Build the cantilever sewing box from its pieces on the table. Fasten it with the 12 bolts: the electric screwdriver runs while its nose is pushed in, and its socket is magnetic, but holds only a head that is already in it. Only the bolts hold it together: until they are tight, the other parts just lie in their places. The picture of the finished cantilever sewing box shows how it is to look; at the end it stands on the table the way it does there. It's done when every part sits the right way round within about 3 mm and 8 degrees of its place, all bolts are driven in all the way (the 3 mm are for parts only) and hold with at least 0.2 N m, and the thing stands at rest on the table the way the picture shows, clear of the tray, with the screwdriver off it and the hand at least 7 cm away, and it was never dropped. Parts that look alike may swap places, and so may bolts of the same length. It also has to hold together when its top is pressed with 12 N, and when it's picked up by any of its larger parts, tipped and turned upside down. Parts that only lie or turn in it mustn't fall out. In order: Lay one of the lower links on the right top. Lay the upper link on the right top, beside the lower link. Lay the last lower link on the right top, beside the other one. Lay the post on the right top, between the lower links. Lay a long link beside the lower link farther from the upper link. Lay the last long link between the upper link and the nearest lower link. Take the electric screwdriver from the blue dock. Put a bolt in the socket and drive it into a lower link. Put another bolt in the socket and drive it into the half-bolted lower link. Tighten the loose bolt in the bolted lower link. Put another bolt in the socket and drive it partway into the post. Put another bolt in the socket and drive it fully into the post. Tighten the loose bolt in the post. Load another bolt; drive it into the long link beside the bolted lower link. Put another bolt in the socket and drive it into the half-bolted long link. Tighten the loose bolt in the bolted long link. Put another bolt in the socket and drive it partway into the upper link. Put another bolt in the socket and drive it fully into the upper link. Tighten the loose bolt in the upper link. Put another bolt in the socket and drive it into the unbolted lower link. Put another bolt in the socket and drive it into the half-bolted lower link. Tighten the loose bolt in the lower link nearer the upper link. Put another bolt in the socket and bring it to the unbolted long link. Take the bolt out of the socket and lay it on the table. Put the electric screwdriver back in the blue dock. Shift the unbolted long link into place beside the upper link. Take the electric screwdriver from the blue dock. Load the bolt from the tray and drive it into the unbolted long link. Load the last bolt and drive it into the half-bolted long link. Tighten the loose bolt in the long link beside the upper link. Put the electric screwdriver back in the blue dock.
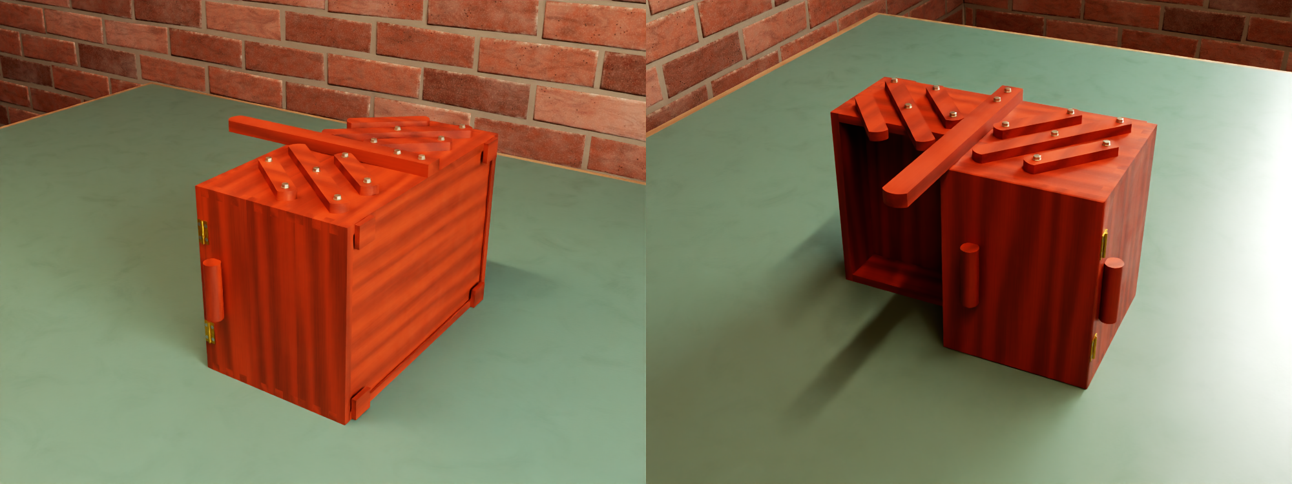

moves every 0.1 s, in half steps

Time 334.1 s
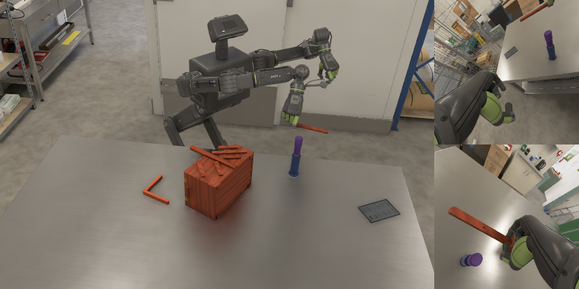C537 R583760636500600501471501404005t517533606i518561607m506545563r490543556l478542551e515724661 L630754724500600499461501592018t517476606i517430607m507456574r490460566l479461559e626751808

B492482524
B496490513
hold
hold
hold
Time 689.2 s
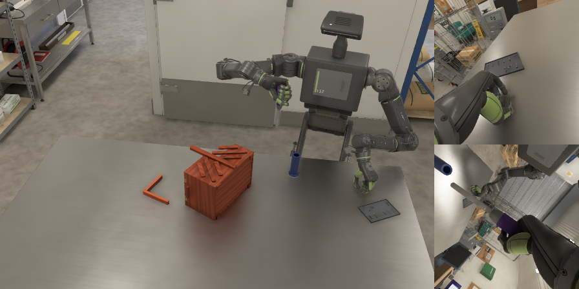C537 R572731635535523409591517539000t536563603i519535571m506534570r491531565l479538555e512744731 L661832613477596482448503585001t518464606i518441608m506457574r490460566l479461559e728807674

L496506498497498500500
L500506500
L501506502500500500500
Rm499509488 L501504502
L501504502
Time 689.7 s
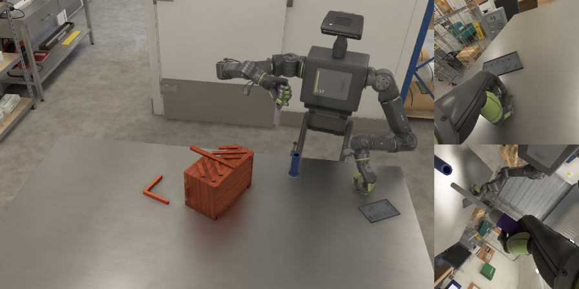C537 R572731635535523409590517539000t536563603i519535571m506534570r491531565l479538555e512744731 L661834613478596481448504585001t518464606i518441608m506457574r490460566l479461559e727807674

Rl501501500 L501502502
L501502502
L501502502
Rr499512486 L501504502
L501498502
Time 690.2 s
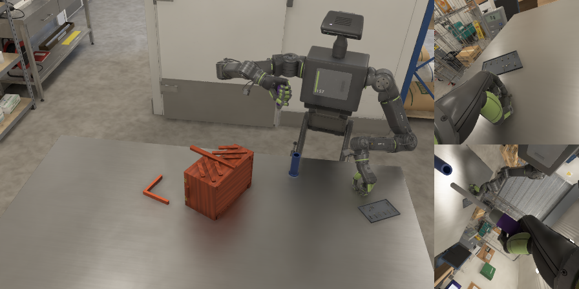C537 R572731635535523409591517539000t536563603i519535571m505534570r491531565l479538555e512744731 L660835613477596481448504585000t518464605i518441608m506457574r490460566l479461559e727808675

hold
Ri502509486m500509489l501500500 Lt500501501
hold
hold
Rm501509488
hold
hold
Lt499500501
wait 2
Rl501499500 L503502500
Lt500499500i501503500
Rm500509489 L504504502t500499499i500503499
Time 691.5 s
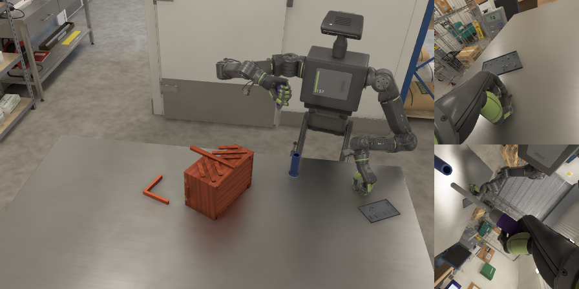C537 R572731635535523409591517539000t536563603i520535571m506534570r491531565l479537555e512744731 L660835613477596481448504585000t517464607i518441608m506457574r490460566l479461559e727808674

Lt501495497i501505497m500500498r500499498l500500498
L503504500t501492496i501507496m500500497r500500497l500500497
Lm500500497r500500497
Rl501501500 L501500502498500501500t500493497i501506497m500500497r500500497l501500497
Rm499509489 Lt501491495i502508495m500500497r500500497
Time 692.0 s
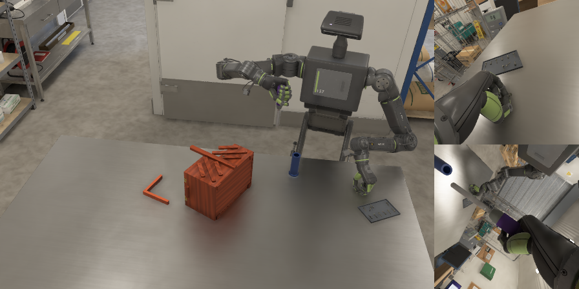C537 R572731635535523409590517539000t536563603i520535571m506534570r491531565l479537555e512744731 L661835613477596481447504585000t518460604i519446606m506456570r490460562l479461556e727808675

Lm500500497r500500497l501499498
Rl500500499 Lt501490495i501510495m500500497r500500497l500500498
Lm500500497l500500498
Lm500500497r500499497l500500498
Rr499512487l501500500 Lm500500497
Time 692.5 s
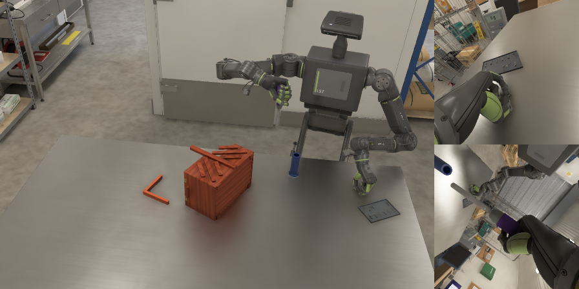C537 R572731635535523409591517539000t536563603i520535571m505534570r491531565l478538554e512744731 L661835613477595481447505585000t518459605i522447606m507456566r491460558l479461553e727808675

Lm500499498l500499499
Lm500499498r499499499
Rm500509488 Ll500499499
Lr499499499l500499499
Lt503489494r500499499
Lr500498499l500499500
Ll500499500
hold
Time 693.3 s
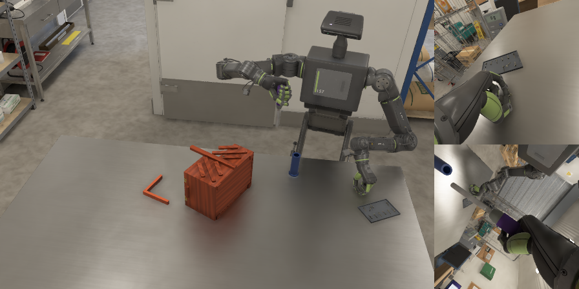C537 R572731635535523409591517539000t536563603i520535571m505534570r491531565l479538554e512744731 L661835613477595481447505585000t518459605i522447606m507455563r490457556l478458551e727808675

hold
Rm501509489
Rl501501501
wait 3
R509498498 L503500500
R516498492m500509488 L503496500
R527498483502500499500 L503490500t504489493
R538498474502500496500 L501480502
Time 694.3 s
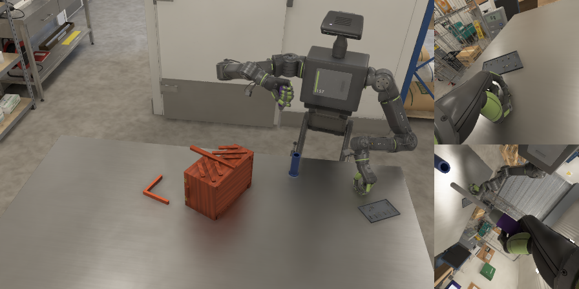C537 R575732633535523409591517539000t536563603i520535571m506534570r491531566l479538555e512744728 L661834613477596481448504585000t518459605i522447607m507455563r490457556l478458551e727807675

R549498468502500496500i501509486l500499500 L500468500500504503500
R558500463502500496500 L497452500501512507500
R562500459501500494500 L493450498500522513500
R565500459m499509488 L490460498499530521500
R563500461502500496500 L487472497499536524500
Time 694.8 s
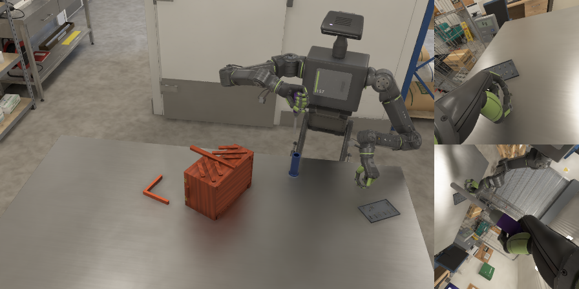C537 R590733621536522409591512539000t536563603i519535571m506534570r491531565l478537555e517744713 L659824612466593485460500592000t519459605i522447607m507455563r490457556l478458551e732804673

R562500459501500494500 L487476497499540524500e558460504
R561500457501502494500 L486480499500540526500
R561500457502502496500l501500499 L485480497500540526500
R559500459502500496500 L486482496500538526500
R559502459501500494500 L485482494499538527500
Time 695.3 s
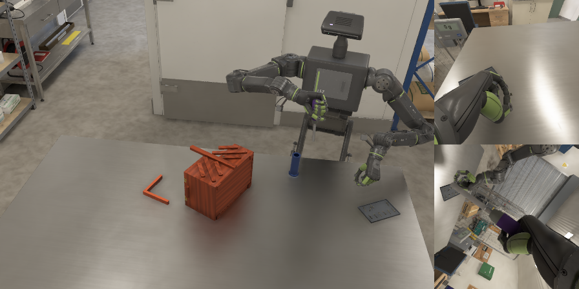C537 R607733609537521409592507539000t536563603i519535571m505534570r491531565l479537554e525743698 L654819612444583503497495600000t519459605i522447607m507455563r490457556l478458551e745793674

R559500459501500494500m500509489 L483482496500536528500
R561500460501500494500 L481480495503534532500
R559504462501500494500 L478480495504530536500
R558512463502500493500 L476484496503524539500
R550526469502500493500r498512486l500501500 L475484495506516542500
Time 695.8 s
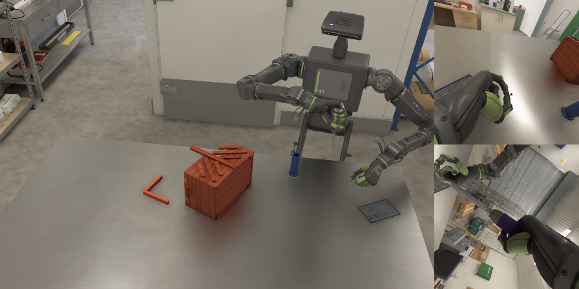C537 R623735597538519410592502539000t536563603i519535571m505534570r491531565l479537554e536744684 L647813611425562524528497596000t520459605i521447607m507455563r490457556l478458551e750786671

R537544479502500493500m501509489 L475486495509506542500
R522560489501500492500 L473490499512498542500
R509570498501500492500l501500500 L473494502516492541500
R503566503502500493500 L473492502518486540500t503489493
R504560505501500494500i502509487 L473494502518484540500
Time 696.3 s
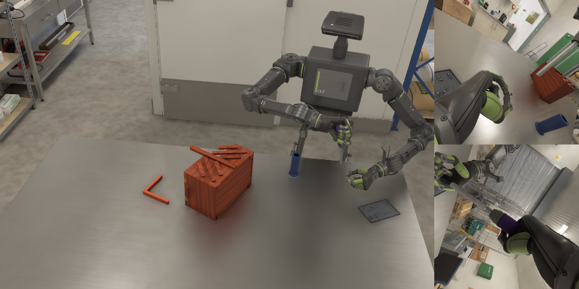C537 R629752593539518410592495539000t536563603i519535571m506534570r491531565l478538554e541757682 L640810610407526527526496596000t520459605i521447607m507455563r490457556l478458551e743797676

R504544505500500497500 L476492502517486536500
R503524503r499512487 L477486501514488530500
R500508503 L483482501509492521500
R501504504 L490484500503496510500
R501504504 L494486502
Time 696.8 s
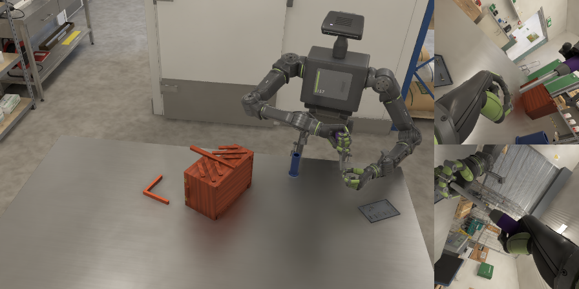C537 R630759593540517410592494539000t536563603i520535571m506534570r491531565l479538554e542763683 L635806610402501519519490598000t520459605i521447607m507455563r490457556l478458551e735806683

R500502503m500509489 L495490504
R500500503 L498492504
hold
L498496501
hold
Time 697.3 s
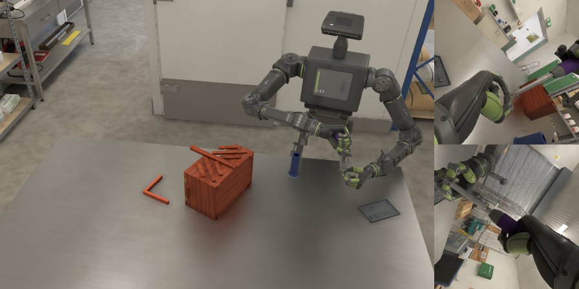C537 R631760593540517410592494539000t536563603i520535571m506534570r491531565l479538554e542763683 L634805610402501519519491598000t520459605i521447607m507455563r490457556l478458551e736805682

Rm499509489
hold
hold
hold
hold
Rl501499501
hold
Rm500509489r499512487
Rl501500500
hold
hold
Rm501509488
Rl501501499
hold
hold
hold
hold
Rm500509489
hold
Ri501509486
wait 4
Rm499509489l501501500
hold
hold
Ri502509486
hold
Rl501500501
Lt503489493
Rm500509489
hold
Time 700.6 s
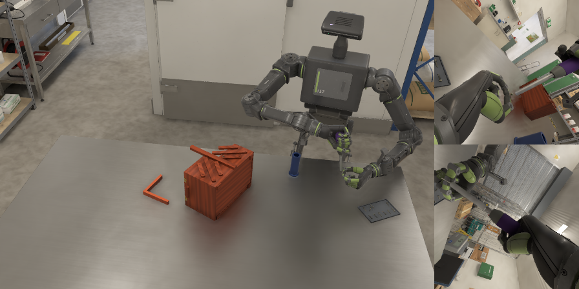C537 R631760593540517410592494539000t536563603i520535571m505534570r491531565l479538555e542763683 L634805610402501519519491598000t521459605i521447607m507455563r490457556l478458551e736805682

hold
Rl501500500 L498496504502500493500i500510493
Rm501509488 L495490507506500485500
L497488505505500488500i500510494e548436448
L500490503i502508495
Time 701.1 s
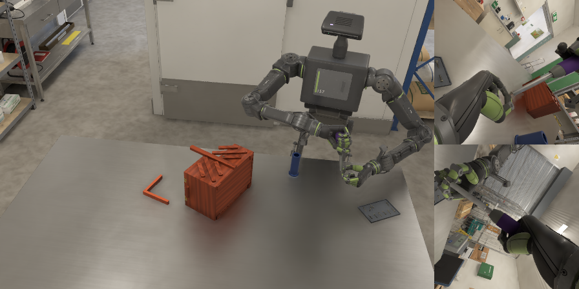C537 R630760593540517410592494539000t536563603i520535571m506534570r491531565l479538555e542763683 L634804610402507519518487597000t522459605i519447607m507455563r490457556l478458551e743796674

hold
L497492503499500498500t500490494i501509495
L497492503t498493496i499508496m500500501r500500501
L498492501t497496498i499504498m500500502r500501502l501501501
Rm500509489 L498492501t497498499i501502499m500500504r500501503l501502503
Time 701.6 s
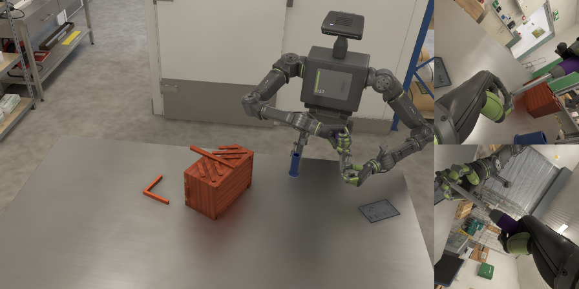C537 R630760593540517410592494539000t536563603i520535571m506534570r491531565l479538555e542763683 L634803610402508519518486597000t521459606i519447607m507456564r490457557l478458551e744794672

L498490501m500501504r500501503l501502503
Lm500501504r500501503l500501503
L498496504t500497498i500503498
Lt500496498i500504498
Rr499512486 Lt500495497i500505497
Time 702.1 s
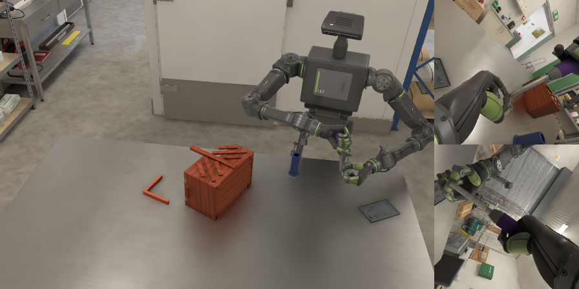C537 R630760593540517410592494539000t536563603i520535571m506534570r491531565l479538555e542763683 L633802610402508519518486597000t519459606i519446607m507457568r490459561l478460555e744793672

Rl501499500 Lt501494497
Rm499509488 Li501506497m500499499r500500499
Lt501493496l501500499
Rl501500500 Li501507496m500499498
Lt501492495r500499499l500499499
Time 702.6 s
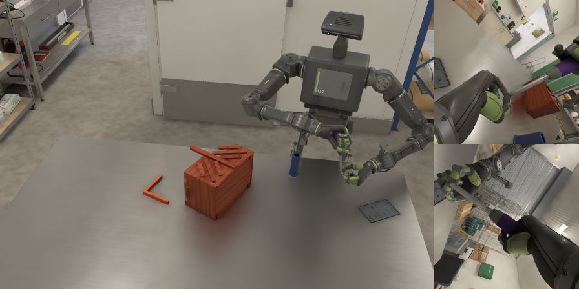C537 R631760593540517410592494539000t536563603i520535571m505534570r491531565l479537555e542763683 L633802610402508519518486597000t519459606i519447608m507456567r490459560l479460554e744793672

Li502508495r500499499l500499499
Rl501501500 Lt501491495i502509495m500500499r500499498
Lt501490494i502509494l500500499
Li500510493m500500498
Rm500509489 Lt502489493i500511493r500500499l500500499
